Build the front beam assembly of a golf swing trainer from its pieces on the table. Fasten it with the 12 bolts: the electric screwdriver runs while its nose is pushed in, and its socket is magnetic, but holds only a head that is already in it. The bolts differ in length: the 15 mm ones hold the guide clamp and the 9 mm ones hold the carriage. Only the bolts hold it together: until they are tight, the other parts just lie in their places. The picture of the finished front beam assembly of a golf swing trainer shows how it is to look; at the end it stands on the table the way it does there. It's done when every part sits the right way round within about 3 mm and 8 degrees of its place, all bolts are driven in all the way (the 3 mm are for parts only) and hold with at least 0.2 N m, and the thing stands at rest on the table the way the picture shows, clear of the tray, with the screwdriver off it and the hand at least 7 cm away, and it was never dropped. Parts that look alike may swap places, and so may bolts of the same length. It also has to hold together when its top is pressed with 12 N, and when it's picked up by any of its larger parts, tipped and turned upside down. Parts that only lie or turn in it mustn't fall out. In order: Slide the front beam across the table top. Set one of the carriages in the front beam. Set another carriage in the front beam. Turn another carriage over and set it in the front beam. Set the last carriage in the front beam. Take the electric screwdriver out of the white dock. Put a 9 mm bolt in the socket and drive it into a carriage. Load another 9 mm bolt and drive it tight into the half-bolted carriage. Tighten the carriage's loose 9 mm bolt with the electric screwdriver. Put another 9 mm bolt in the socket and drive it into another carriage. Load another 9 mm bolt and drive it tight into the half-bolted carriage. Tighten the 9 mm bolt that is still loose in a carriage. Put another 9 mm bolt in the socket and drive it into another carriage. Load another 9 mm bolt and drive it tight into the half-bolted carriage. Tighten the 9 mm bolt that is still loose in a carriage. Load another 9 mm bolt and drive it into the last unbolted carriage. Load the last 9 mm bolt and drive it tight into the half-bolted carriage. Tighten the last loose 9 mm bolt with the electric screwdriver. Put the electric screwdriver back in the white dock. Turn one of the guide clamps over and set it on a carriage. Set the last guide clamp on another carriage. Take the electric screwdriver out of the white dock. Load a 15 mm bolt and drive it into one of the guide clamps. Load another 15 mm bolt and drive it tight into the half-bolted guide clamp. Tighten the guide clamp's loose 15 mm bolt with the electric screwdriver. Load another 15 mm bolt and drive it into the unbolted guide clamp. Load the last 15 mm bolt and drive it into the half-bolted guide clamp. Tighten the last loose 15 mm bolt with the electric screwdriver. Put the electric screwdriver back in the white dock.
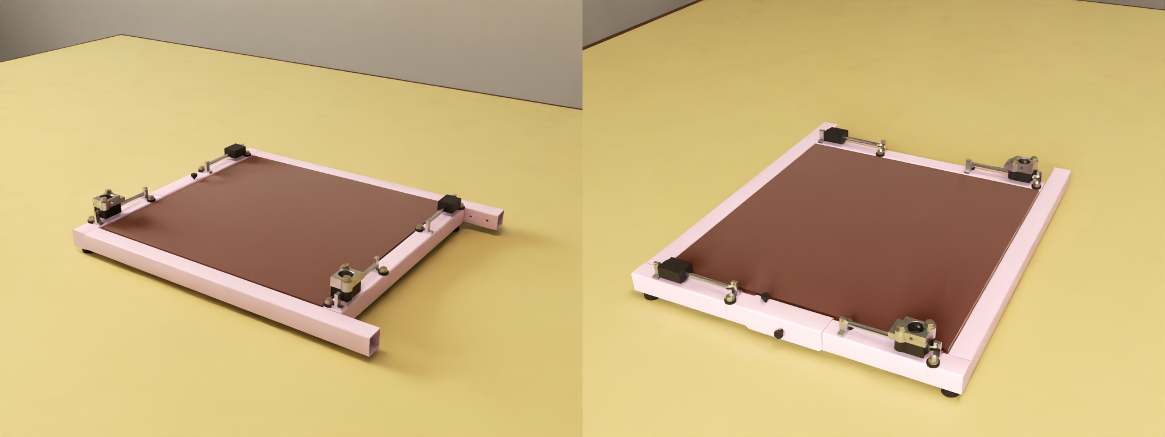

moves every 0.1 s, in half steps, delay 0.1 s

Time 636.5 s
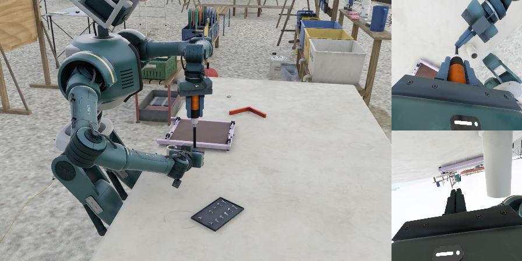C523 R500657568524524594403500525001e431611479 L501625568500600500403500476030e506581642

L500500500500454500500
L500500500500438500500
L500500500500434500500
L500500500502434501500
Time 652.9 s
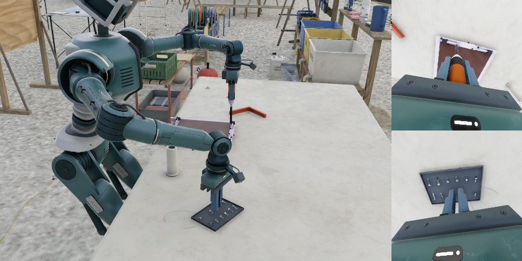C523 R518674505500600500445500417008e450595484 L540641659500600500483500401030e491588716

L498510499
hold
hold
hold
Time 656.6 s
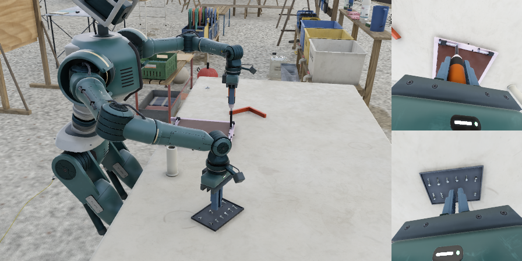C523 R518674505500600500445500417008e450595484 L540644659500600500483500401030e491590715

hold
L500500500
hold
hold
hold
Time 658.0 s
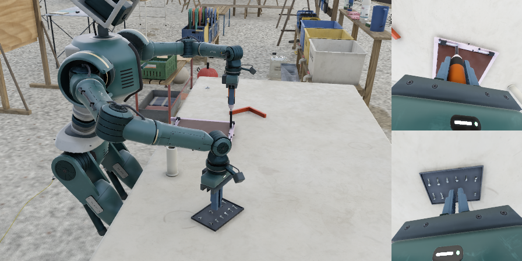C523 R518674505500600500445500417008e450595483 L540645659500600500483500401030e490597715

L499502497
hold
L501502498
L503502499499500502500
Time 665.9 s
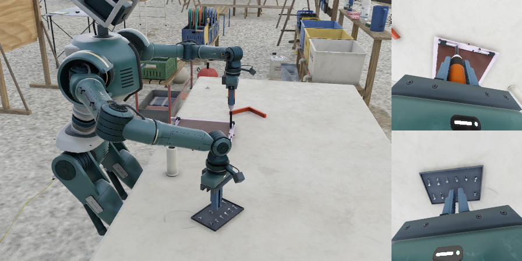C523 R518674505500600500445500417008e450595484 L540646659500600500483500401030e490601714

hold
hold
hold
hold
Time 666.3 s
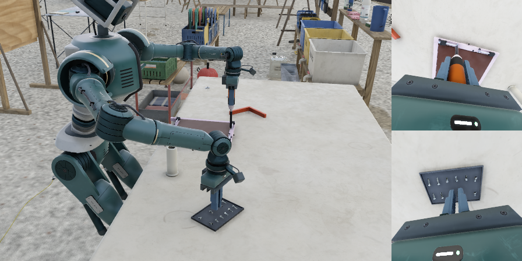C523 R518674505500600500445500417008e450595484 L540646659500600500483500401030e490601714

hold
L500502500
L500498500
L500498500
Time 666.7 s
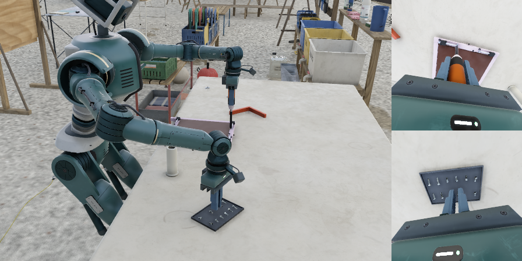C523 R518674505500600500445500417008e450595484 L540645659500600500483500401030e491601714

hold
hold
hold
hold
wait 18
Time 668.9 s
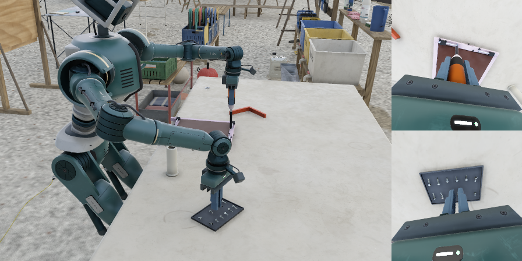C523 R518674505500600500445500417008e450595484 L540645659500600500483500401030e491601714

hold
hold
hold
hold
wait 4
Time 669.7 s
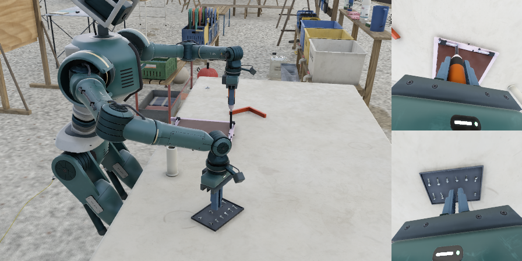C523 R518674505500600500445500417008e450595484 L540645659500600500483500401030e491601714

hold
hold
hold
hold
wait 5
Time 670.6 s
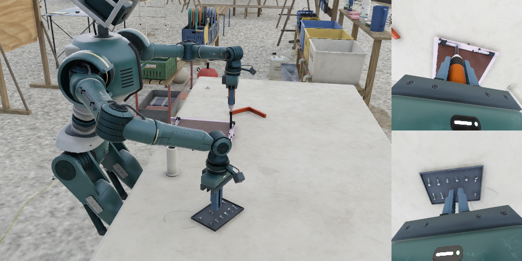C523 R518674505500600500445500417008e450595484 L540645659500600500483500401030e491601714

hold
hold
hold
hold
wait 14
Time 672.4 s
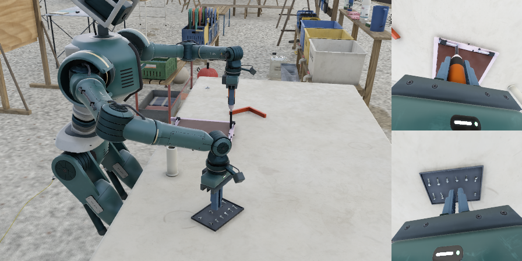C523 R518674505500600500445500417008e450595484 L540645659500600500483500401030e491601714

hold
hold
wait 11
R500502500 L499498502
R497506501500502500500 L499498502500498500500
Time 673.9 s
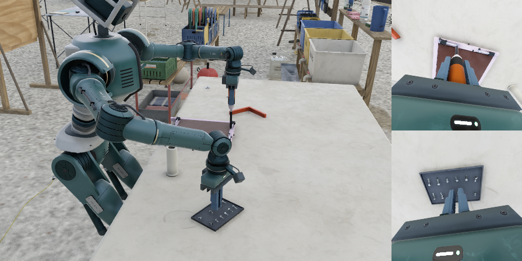C523 R518674505500600500445500417008e450595484 L540645659500600500483500401030e490601714

R496510503500504500500 L500494500
R494516503500506500500 L500490500502496501500
R495518504500506500500 L500478500500494500500
R495518504500506500500 L501470503500494500500
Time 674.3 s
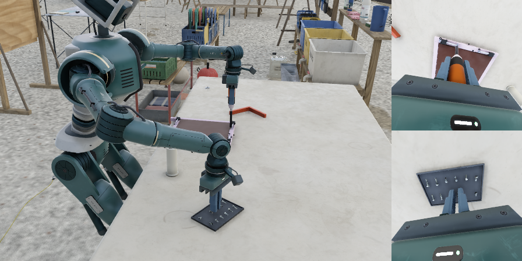C523 R517677505500600500442500419008e450596484 L540643659500600500486500401030e491600714

R496516503 L502470501
R497516501 L500474500
R497512501 L500480500
R497508501 L500488500
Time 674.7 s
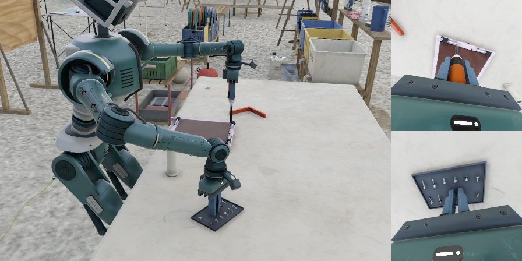C523 R516681506500600500440500420008e450598484 L540638659500600500488500401030e491599714

hold
R498504499
hold
R498504499500502500492
hold
R498504499500500500500
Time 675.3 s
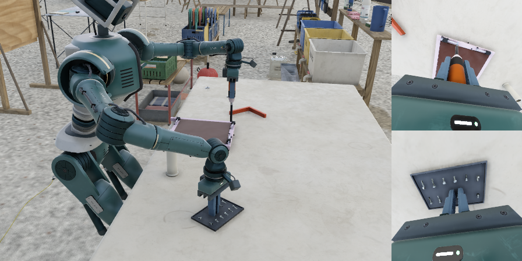C523 R516681506500600500440500420004e450598484 L540638659500600500488500401030e491598714

hold
hold
hold
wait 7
R502502501 L497496496
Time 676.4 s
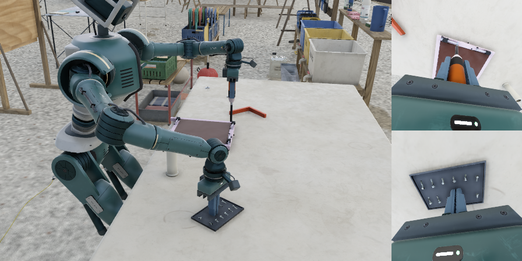C523 R516681506500600500440500420002e450598484 L540638659500600500488500401030e491598714

R501496503 L495490488
R498484508505504498500 L492478477
R493468517513512498500 L486464463e516478484
R490456531522520496500 L477452449e520462479
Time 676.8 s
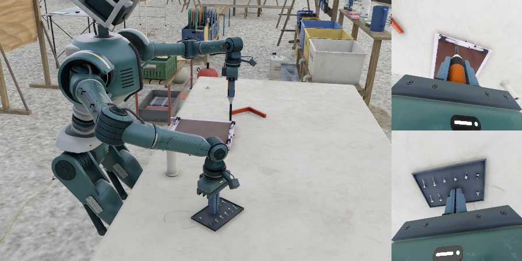C523 R515677508501600504437504423002e448596483 L538634655500600500488500401030e493596712

R488448548536530497500 L470446438500502500500e523446474
R485446565547538498500 L465444434e523442469
R485446574552542501500e457500483 L465440431e522436464
R482454579554542504500 L465448426
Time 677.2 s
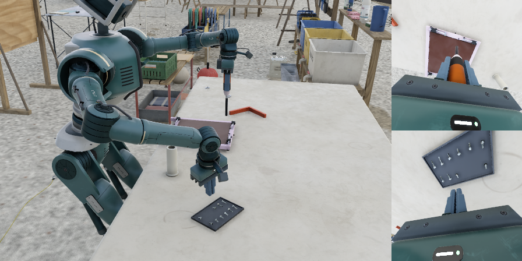C523 R512665523509592538417528451002e440594479 L530620639500600500487500401030e498584705

R480466583555540507500 L468462424e522460451
R482474588556540510500 L470474420499502502500e520454447
R479486593559538516500e478516495 L467486418
R477488592560534519500 L465492417500502500500
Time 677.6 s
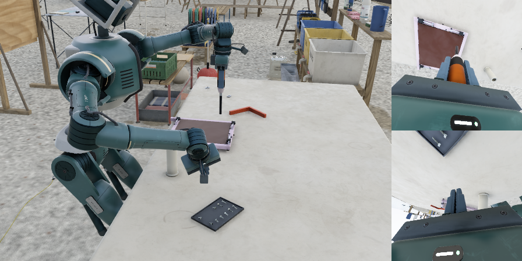C523 R508660539516574565407533485002e433598477 L524616624499600500486500401030e503576694

R474488590563530523500 L464500415
R471486587562528524500 L463502414
R475488584559524525500 L459504412
R480492575554518522500 L461504413498502499500
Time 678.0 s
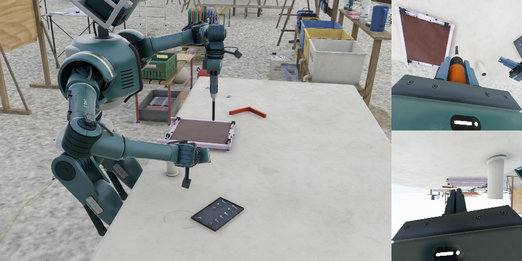C523 R503657558522543588403515517002e430605477 L516616605499600501485501401030e507574678

R486496560542512518500 L462500411
R492500541527508513500 L461498413500502500500
R496500520514504508500 L461498413
R498500508 L463500414
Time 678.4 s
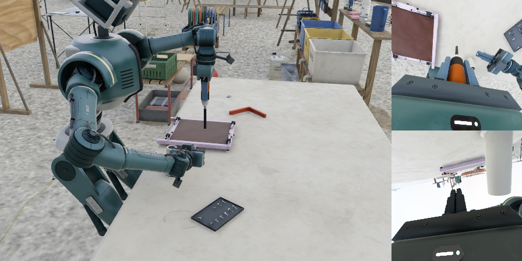C523 R501656567524524594403500525002e430611479 L508617586499600501484501401030e508573660

L467500418498502499500
L471502427
L477508442
L485514460
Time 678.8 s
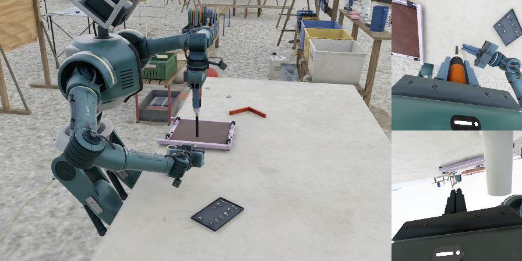C523 R501657568524524594403500525002e430612479 L501618571500600500483500401030e505572645

L493516480
L498516492
L501514498
L500508500
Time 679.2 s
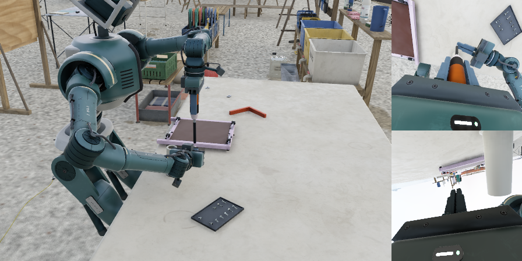C523 R501657568524524594403500525002e430612479 L500621568500600500483500401030e505574642

hold
hold
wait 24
L500504500
L503510499
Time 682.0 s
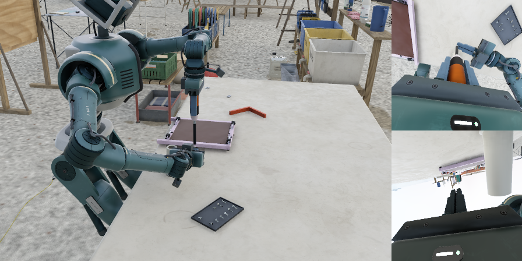C523 R501657568524524594403500525002e430612479 L500622568500600500483500401030e505574642

hold
hold
L500496500500508500500
L500498500500522500500
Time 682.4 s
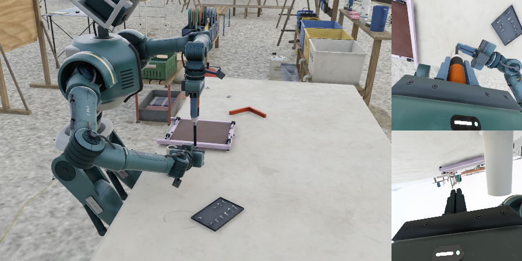C523 R501657568524524594403500525002e430612479 L501623568500600500481500402030e505575642

L502500501500532500500
L501500503500534500500
L499500502500534500500
L497500501500534500500
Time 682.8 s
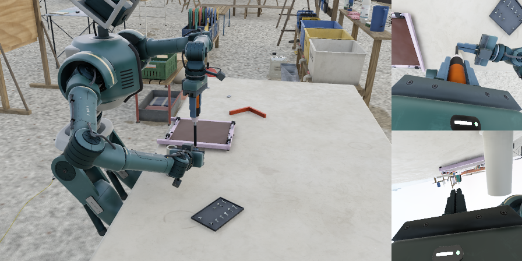C523 R501657568524524594403500525002e430612479 L501623568500600500458500409030e505576642

L497500501500534500500
L498500499500534500500
L501500498500534500500
L501500498500534500500
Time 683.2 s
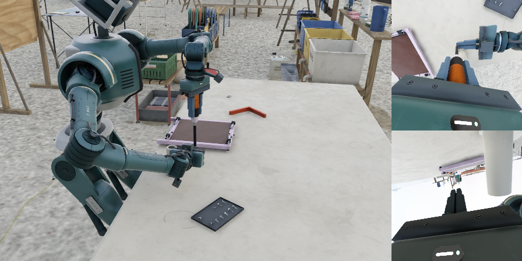C523 R501657568524524594403500525002e430612479 L501624568500600500436500423030e505576642

L503500499500534500500
L504500502500534500500
L503500504500532500500
L502502505500534500500
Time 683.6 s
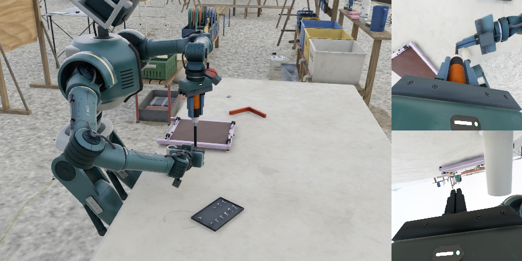C523 R501657568524524594403500525002e430612479 L501624568500600500419500441030e505577642

L498502504500534500500
L496500503500534500500
L496500500500534500500
L496500498500534500500
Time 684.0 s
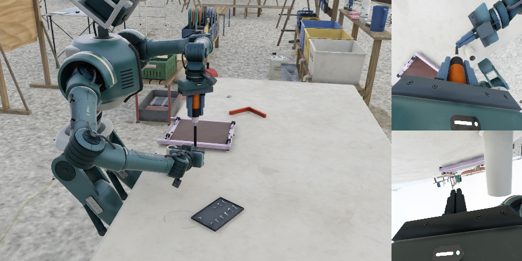C523 R501657568524525594403500525002e430612479 L501624569500600500407500464030e506578643

L499500497500526500500
hold
L503502499500488500500
L501500498500460500500
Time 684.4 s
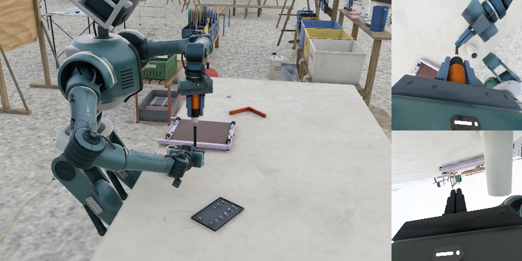C523 R501657567524525594403500525002e430612479 L501624568500600500404500472030e506578642

L501500498500440500500
L498500499500434500500
L500500500500434500500
L500500500500434500500
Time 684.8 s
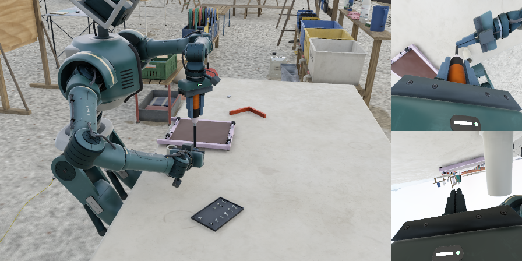C523 R501657568524525594403500525002e430612479 L501624568499600500427500432030e505577642

L500502500500434500500
L500502500500434500500
L500500500501434498500
L499498497501436498500
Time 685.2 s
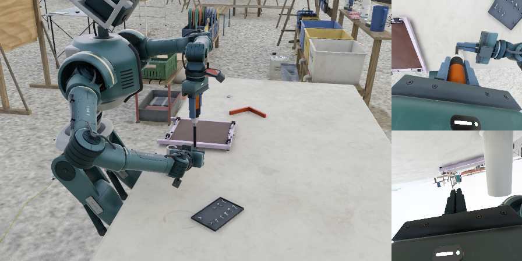C523 R501657568524525594403500525002e430612479 L501624568499600500468500405030e505575642

L499500497500454500500
L500500500500488500500
L499500502500506500500
L499500502500506500500
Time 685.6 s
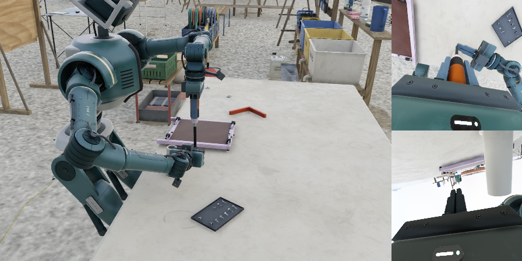C523 R501656568524524594403500525001e430612479 L501624568500600500484500401030e505575642

hold
L500498500
hold
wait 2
Le497482501
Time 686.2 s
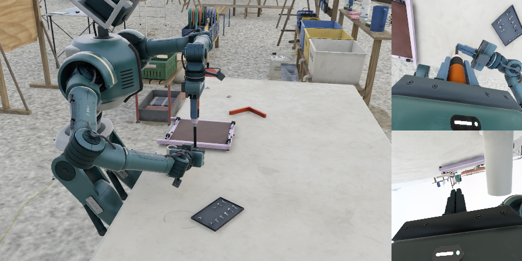C523 R501656568524524594403500525001e430612479 L501624568500600500483500401030e505575642

hold
hold
hold
hold
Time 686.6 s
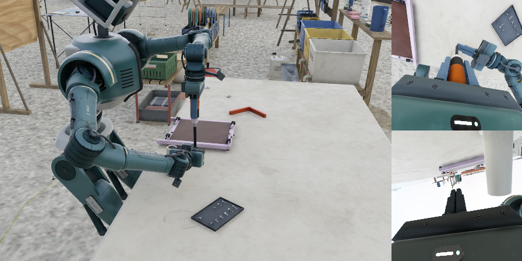C523 R501657568524524594403500525001e430611479 L501624568500600500483500401030e505573643

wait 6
L500500500
hold
L500502500
L499502502500506500500
L499502502500518500500
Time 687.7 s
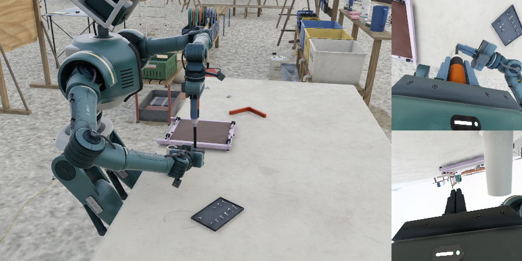C523 R501657567524525594403500525001e430611479 L501625567500600500483500401030e505573643

L499500502502528501500
L499500502502534501500
L497502501500534500500
L498500499500534500500
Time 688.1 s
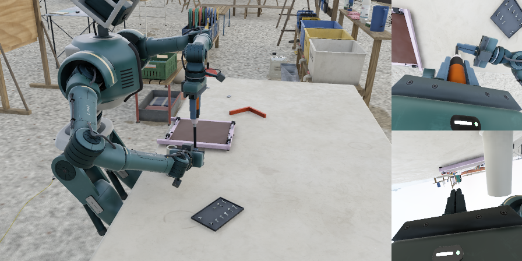C523 R501657568524525594403500525002e431611479 L501625568500600500463500407030e505574643

L501500498502534501500
L503500499502534501500
L502500501500534500500
L502500505500534500500
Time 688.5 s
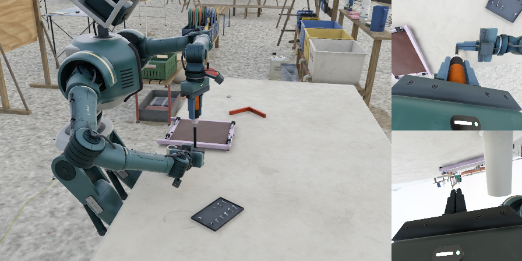C523 R501657567524525594403500525001e430611479 L501625567500600501440500420030e505575642

L502500505500534500500
L500500504500534500500
L498502504503534499500
L497500501503534499500
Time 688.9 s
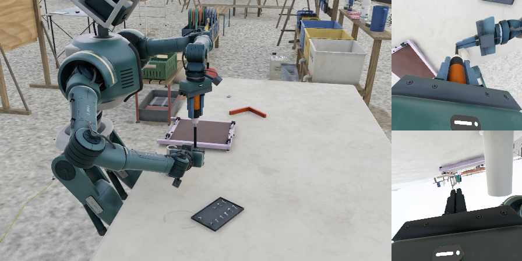C523 R501657568524525594403500525002e431611479 L501625568500600499422499437030e505575643

L497500501503534499500
L498500499502534501500
L499502497502534501500
L502500496502534501500
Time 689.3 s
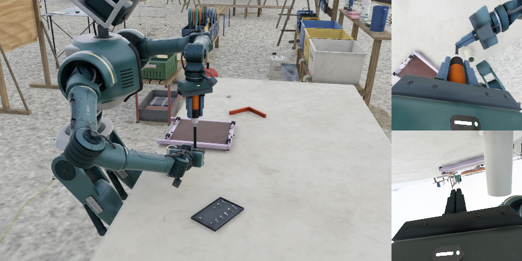C523 R501657568524525594403500525001e431611479 L501625568500600500409500459030e505576642

L503500499502530501500
L501500503500518500500
L500500504500498500500
L498500504500468500500
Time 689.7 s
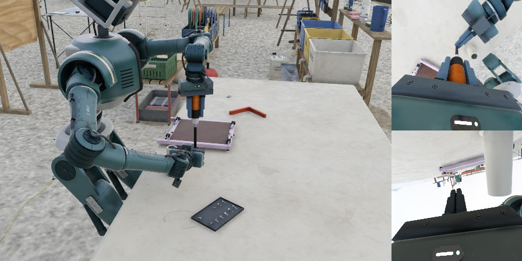C523 R501657568524525594403500525001e431611479 L501625568500600500403500475030e505576643

L499500502502444501500
L498500499502434501500
L498502499502434501500
L498502499501436498500
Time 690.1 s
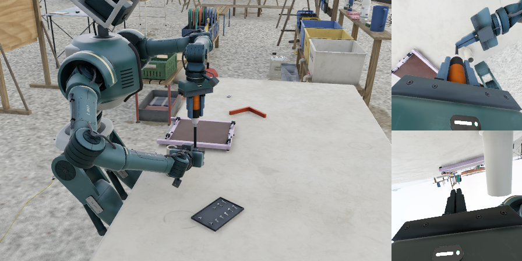C523 R501657568524525594403500525001e431611479 L501625568500600500421500439030e505575643

L498500499500434500500
L500500500502434501500
L500500500502434501500
L498500499500434500500
